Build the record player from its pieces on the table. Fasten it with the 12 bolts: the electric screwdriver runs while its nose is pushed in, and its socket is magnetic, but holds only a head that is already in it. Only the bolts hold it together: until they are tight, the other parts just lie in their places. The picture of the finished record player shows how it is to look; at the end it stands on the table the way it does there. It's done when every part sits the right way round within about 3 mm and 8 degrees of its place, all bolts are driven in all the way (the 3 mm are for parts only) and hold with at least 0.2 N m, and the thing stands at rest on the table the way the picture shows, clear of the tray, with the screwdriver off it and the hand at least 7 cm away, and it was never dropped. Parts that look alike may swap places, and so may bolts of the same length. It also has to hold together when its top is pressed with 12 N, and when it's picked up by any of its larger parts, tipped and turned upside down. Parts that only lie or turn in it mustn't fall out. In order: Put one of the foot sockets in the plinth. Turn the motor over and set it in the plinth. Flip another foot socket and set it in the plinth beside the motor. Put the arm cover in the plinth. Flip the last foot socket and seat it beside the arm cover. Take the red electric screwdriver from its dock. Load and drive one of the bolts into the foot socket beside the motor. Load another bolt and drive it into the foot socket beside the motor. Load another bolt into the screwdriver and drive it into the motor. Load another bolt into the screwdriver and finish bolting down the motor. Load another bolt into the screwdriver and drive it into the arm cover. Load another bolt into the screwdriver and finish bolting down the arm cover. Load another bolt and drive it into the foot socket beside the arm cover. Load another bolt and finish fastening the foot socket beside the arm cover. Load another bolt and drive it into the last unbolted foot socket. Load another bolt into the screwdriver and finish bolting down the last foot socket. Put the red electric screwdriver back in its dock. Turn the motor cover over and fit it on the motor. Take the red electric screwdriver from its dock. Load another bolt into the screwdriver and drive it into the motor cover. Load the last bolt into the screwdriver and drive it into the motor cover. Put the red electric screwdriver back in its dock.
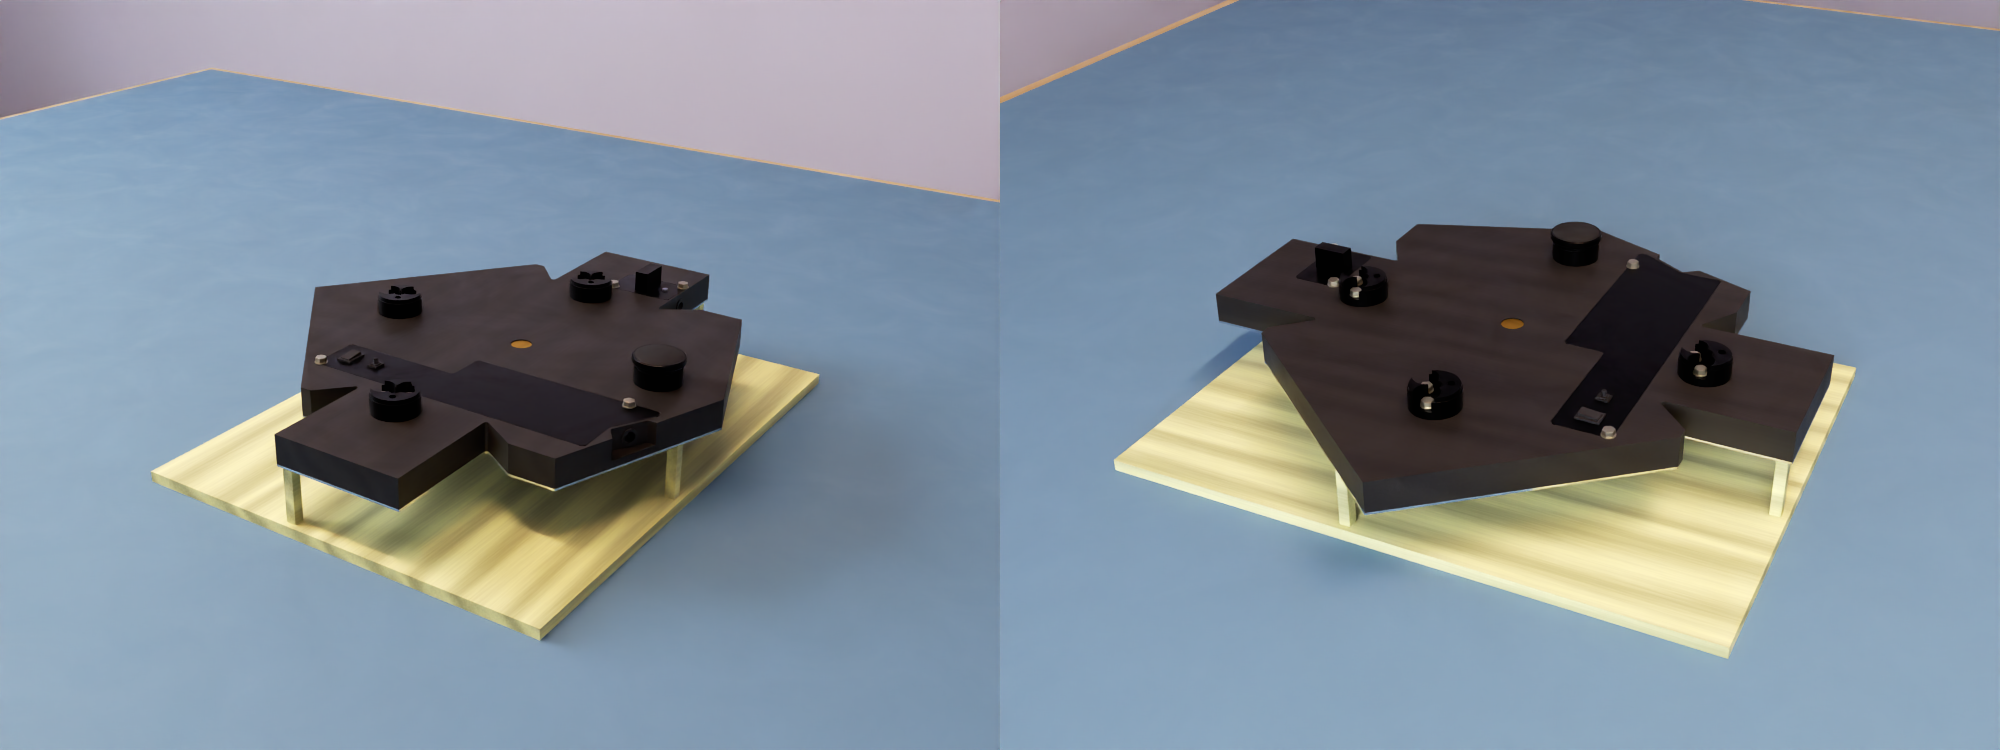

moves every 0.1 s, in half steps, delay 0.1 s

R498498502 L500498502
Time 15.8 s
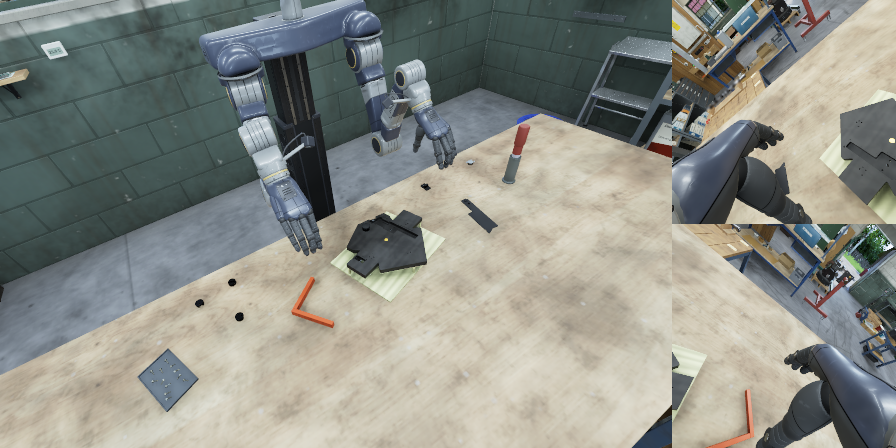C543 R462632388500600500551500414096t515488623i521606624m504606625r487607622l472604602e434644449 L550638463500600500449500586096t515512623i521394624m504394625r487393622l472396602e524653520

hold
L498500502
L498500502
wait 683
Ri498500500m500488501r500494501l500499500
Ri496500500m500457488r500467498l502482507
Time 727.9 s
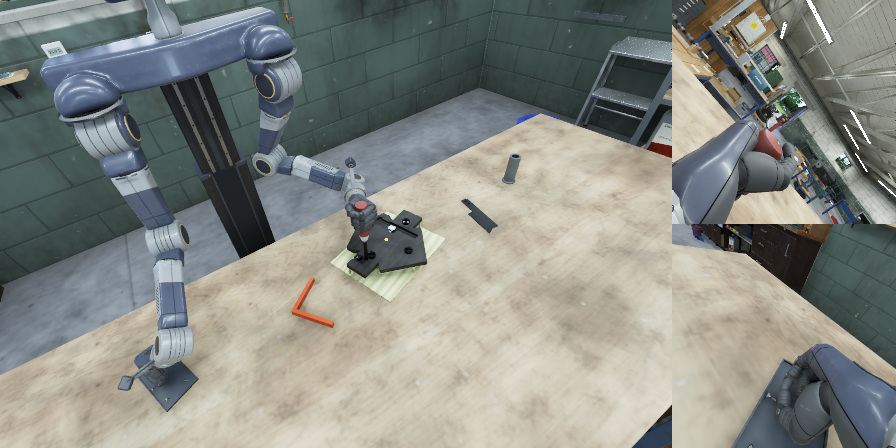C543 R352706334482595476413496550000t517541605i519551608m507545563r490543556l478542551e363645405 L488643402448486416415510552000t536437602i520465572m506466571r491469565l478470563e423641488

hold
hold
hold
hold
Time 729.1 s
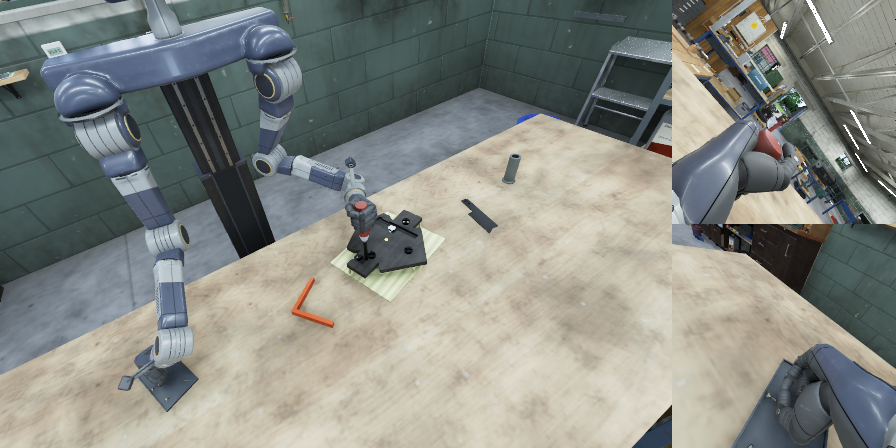C543 R352706334482595476413496550000t517541605i519551608m507545563r490543556l478542551e363645405 L488643402448486416415510552000t536437602i520465572m506466571r491469565l478470563e423641488

hold
Li501491485
hold
hold
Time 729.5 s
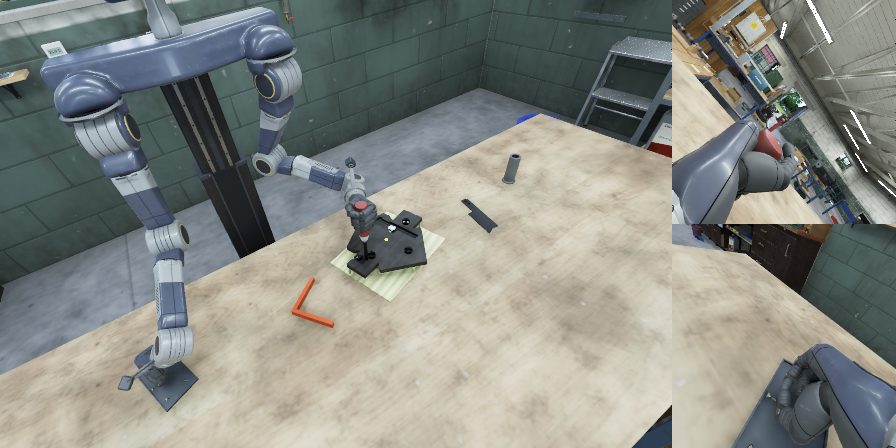C543 R352706334482595476413496550000t517541605i519551608m507545563r490543556l478542551e363645405 L488643402448486416415510552000t536437602i519465572m506466571r491469565l478470563e423641488

hold
hold
hold
hold
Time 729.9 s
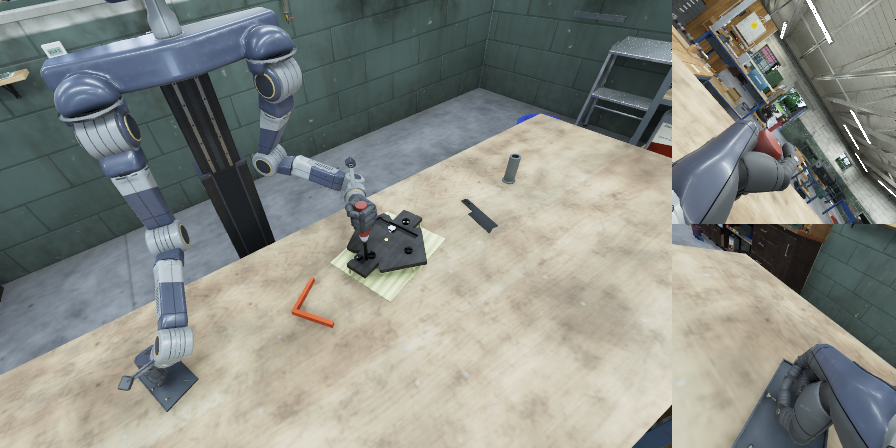C543 R352706334482595476413496550000t517541605i519551608m507545563r490543556l478542551e363645405 L488643402448486416415510552000t536437602i519465572m506466571r491469565l478470563e423641488

hold
hold
hold
hold
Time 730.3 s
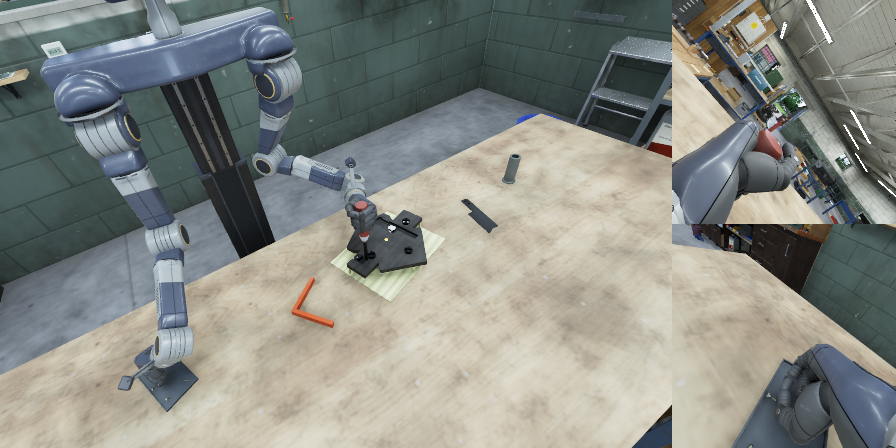C543 R352706334482595476413496550000t517541605i519551608m507545563r490543556l478542551e363645405 L488643402448486416415510552000t536437602i519465572m506466571r491469565l478470563e423641488

hold
hold
R500494502t501503499i501496498m500500501r500500501l500500501 L502508502
R500488502t501500500i500501499m500498503r500499502l501499503 L503504504m499488488
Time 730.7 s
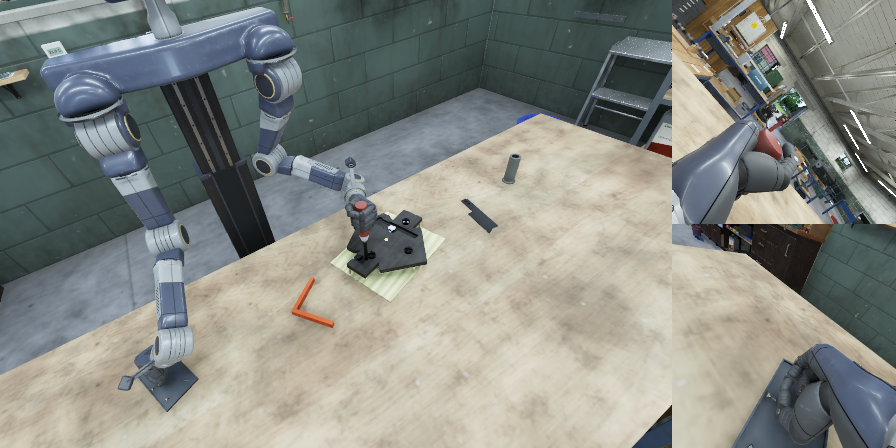C543 R352705334482595476413496550000t518541605i519551608m507545563r490543556l478542551e363646405 L488643402448486416415510551000t536437602i519465572m506466571r491469565l478470563e423641488

R502474502t500496501i499506500m499499509r500498505l501498507 L503496504498500502500
R504456501t500495501i499507500m499501508r500498508l500498505 L503484504i502491485r498488487
R504442501m500500507r500498507l500499503 L503470504500500500500
R502434500m500500504l500500502 L500454502
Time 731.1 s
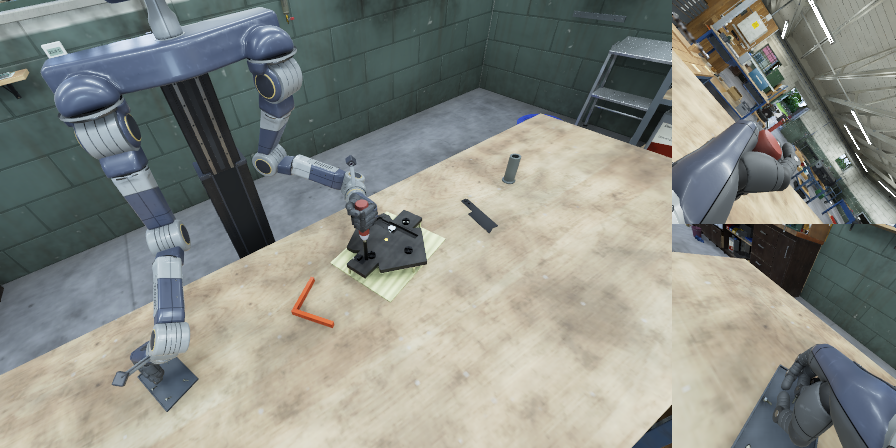C543 R353696334482595476413496549000t518536606i519558608m506544572r490541564l478539557e363646406 L489639402448486416415509552000t536437602i520465572m505466571r491470565l478470563e423641488

R498442500i500501500m500500502r500500502 L496454503
R496460501m500500501r500500501l500500502 L498462502
R496478503r500500501 L500476502
Rl500500501 L500488502m500488487
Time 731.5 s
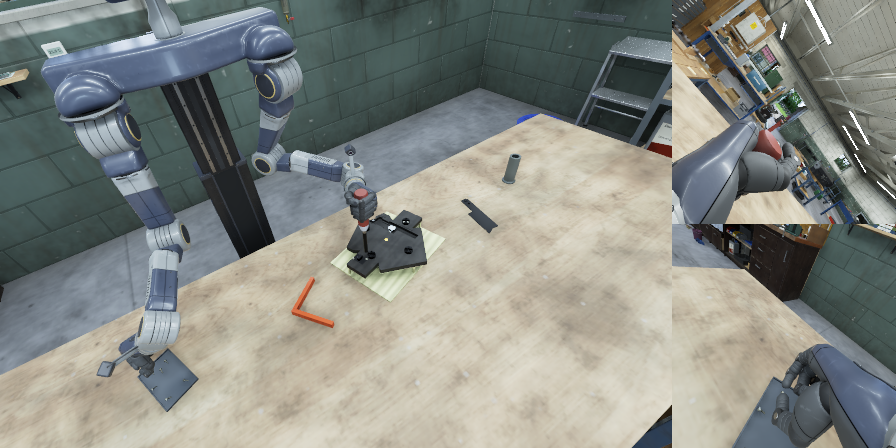C543 R353687334482595476413496549001t518535606i519559608m506543574r490540566l478539559e363646406 L489631402448486416415509552000t536437602i520465572m505466571r491470565l478470563e422640489

Lr499487488
hold
hold
hold
hold
hold
Lm500488488
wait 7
Lm501488487
hold
R498498500
R498496498498498502500
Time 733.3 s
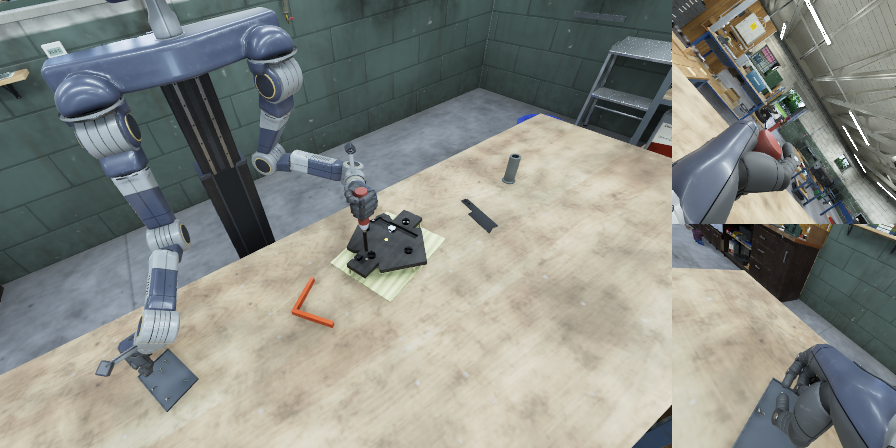C543 R353687334482595476413496549001t518535606i519559608m506543574r490540566l478539559e363646406 L489631402448486416415509552000t536437602i520465572m506466571r491470565l478470563e422640489

R499496496493496505500
R499494494487494510500
R501492490482492513500 Lm500488488
R502488484476490516500
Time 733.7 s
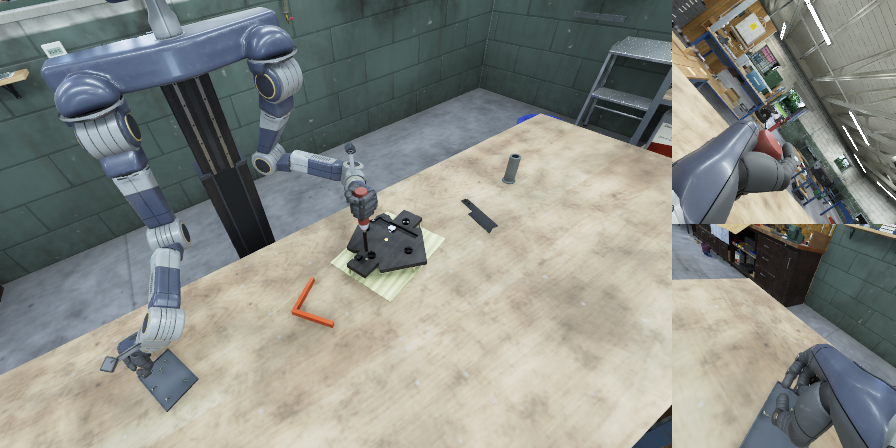C543 R352686331477591467411494546001t518535606i519559608m506543574r490540566l478539559e362646408 L489631402448486416415509552000t536437602i520465572m506466571r491470565l478470563e422640489

R507484481472488518500
R515478478467484521500
R525472476460478520500 Lm499488487
R539468476456472519500
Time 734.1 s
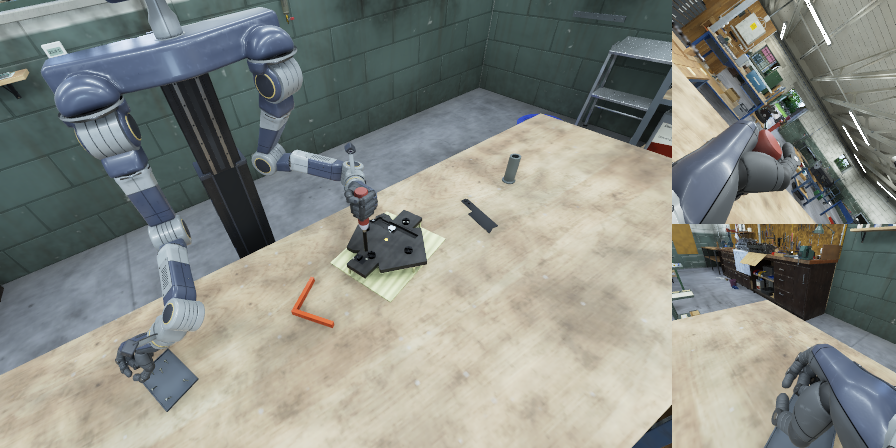C543 R355681325470576443407491537001t518535606i519559608m506543574r490540566l478539559e361647413 L489631402448486416415509552000t536437602i520465572m506466571r491469565l478470563e422640489

R555464478454466515500
R574458481451458511500
R595452486448450506500
R616442491448442502500
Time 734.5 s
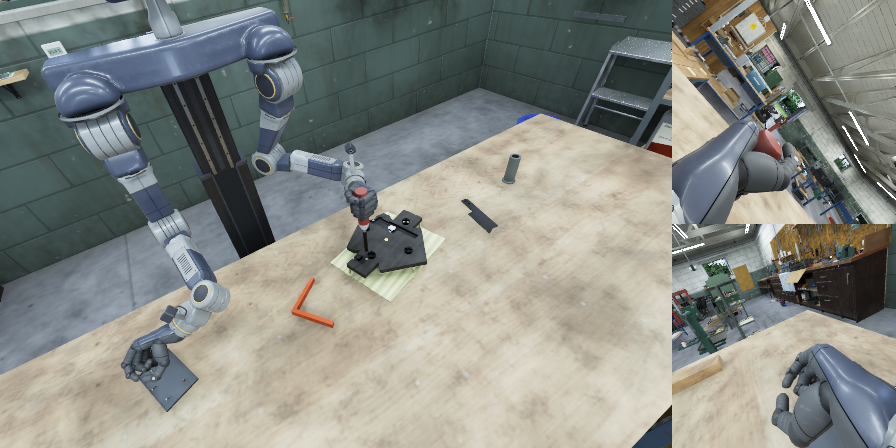C543 R373670320488547412401492510001t518535606i519559608m506543574r490540566l478539559e357647420 L489631402448486416415509552000t536437602i520465572m505466571r491469565l478470563e422640489

R631432495451436499500
R631422495459432498500
R618412489468436503500
R601404485471442512500 L498498500
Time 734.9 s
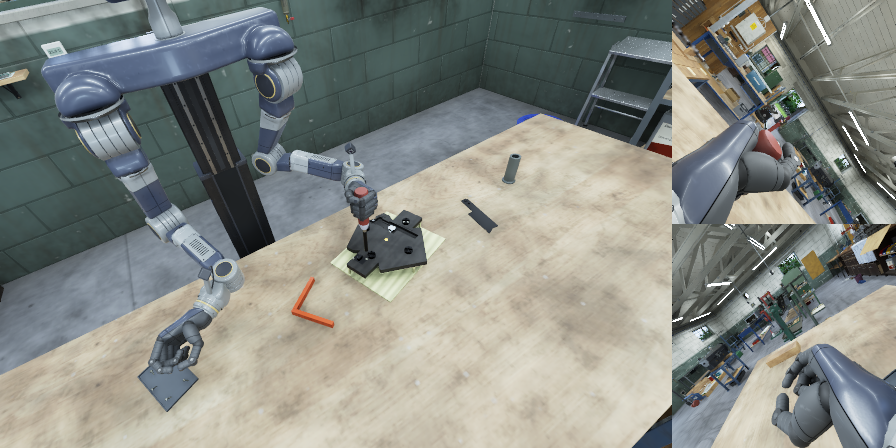C543 R403652317533518407407488465001t518535606i519559608m506543574r490540566l478539559e354647425 L489631403448486416415509552000t536437602i520465572m505466571r491469565l478470563e422640489

R587398485472446518500
R577398491471450524500 Lm500488488
R570400498470454529500
R564404507468456533500
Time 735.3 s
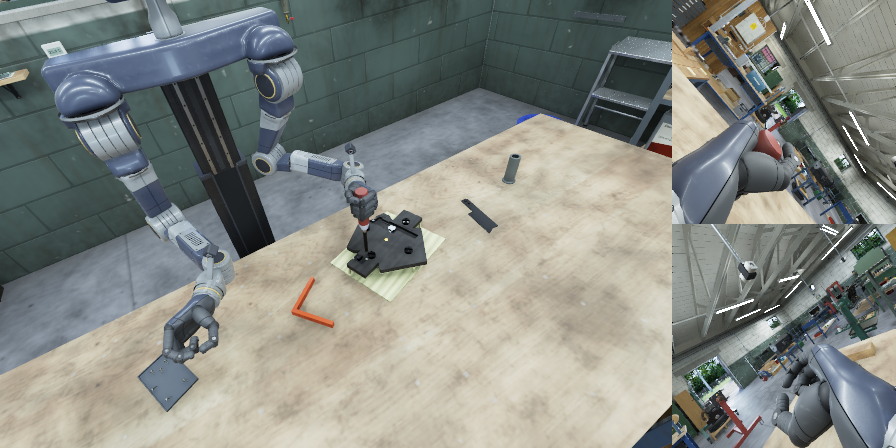C543 R423630316564509424431463438001t518535606i519559608m506543574r490540566l478539559e354647425 L489631402448486416415509552000t536437602i520465572m505466571r491469565l478470563e422640489

R554412512469460535500
R547424517471464539500
R537438519472466543500
R529452520474470544500
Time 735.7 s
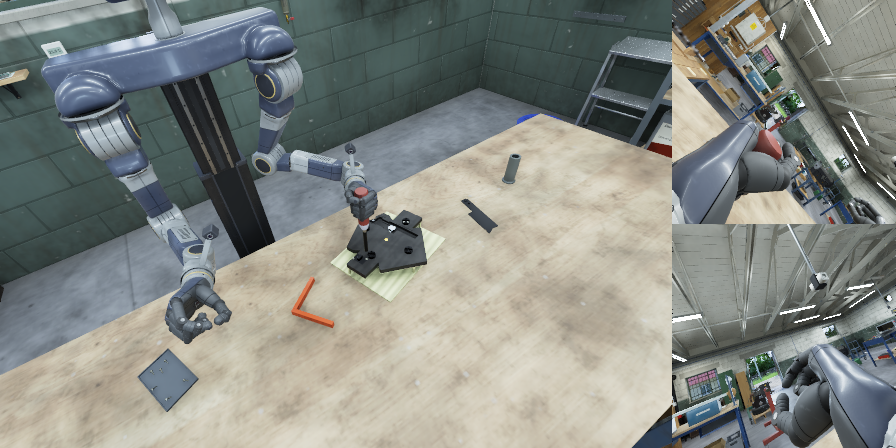C543 R435614321581516443466433434001t518535606i519559608m506543574r490540566l478539559e355647424 L489631402448486416415509552000t536437602i520465572m505466571r491469565l478470563e422640489

R521466519479474548500
R511480521481478549500
R501494520483482551500
R492508515488484552500
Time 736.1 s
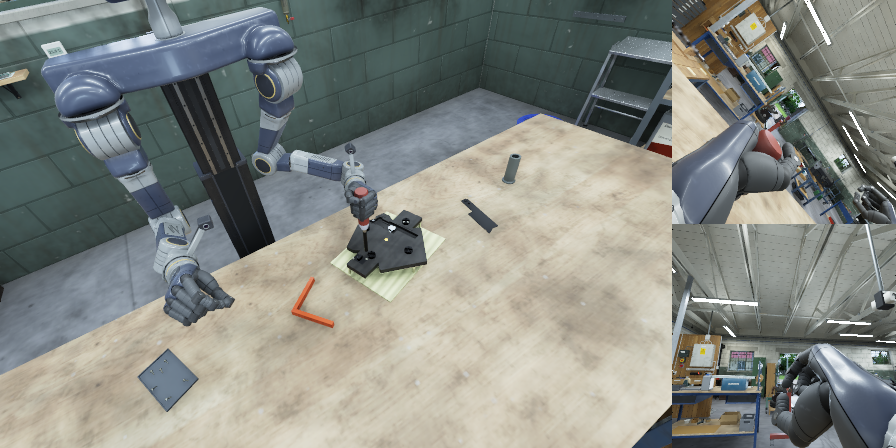C543 R438611325579539453505419442001t518535606i519559608m506543574r490540566l478539559e357647422 L489631402448486416415509552000t536437602i520465572m505466571r491469565l478470563e422640489

R482518515493486552500
R474526514497490549500
R468534513503494546500 Lm501488487
R464538513511496545500
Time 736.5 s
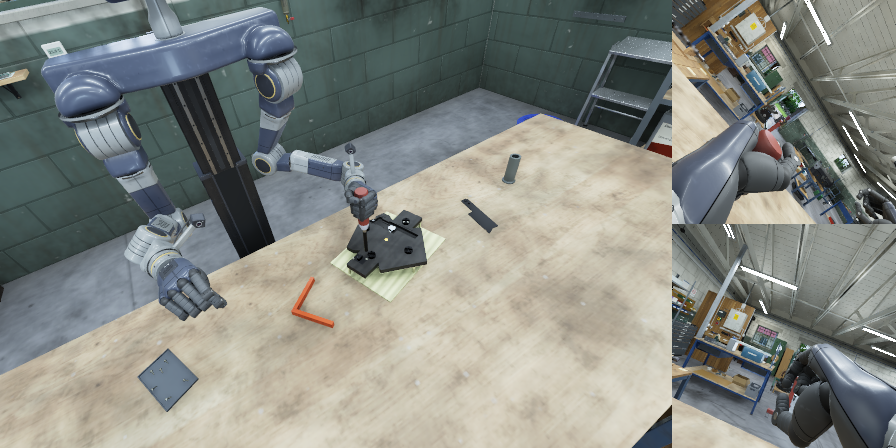C543 R433618328563565458540426446001t518535606i519559608m506543574r490540566l478539559e358647420 L489631402448486416415509552000t536437602i520465572m506466571r491469565l478470563e422640489

R460540516516500540500
R456540517517504536500
R452538517519506534500
R450534516521510531500
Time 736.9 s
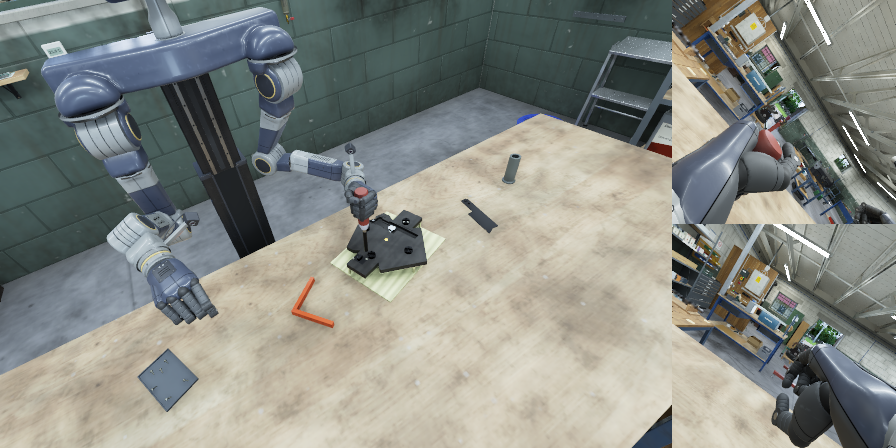C543 R423628331541585466557447436001t518535606i519559608m506543574r490540566l478539559e359647418 L489631402448486416415509552000t536437602i520465572m506466571r491470565l478470563e422640489

R448530516522512527500 Lm500488488
R450526517520512523500
R452522517519514521500
R456516517517514518500 Lm499488487
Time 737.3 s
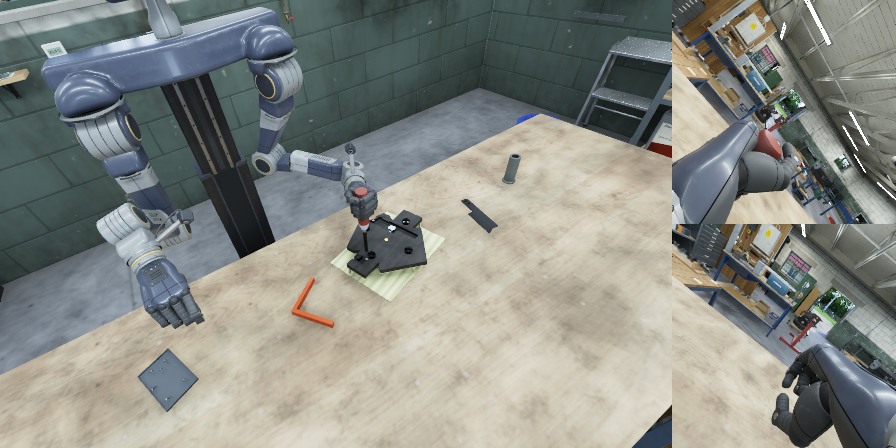C543 R411635335521595477557469424001t518535606i519559608m506543574r490540566l478539559e360647416 L489631402448486416415509552000t536437602i520465572m506466571r491469565l478470563e422640489

R460512514514512514500
R466510513512512512500
R471508512510510511500
R477506511507508509500
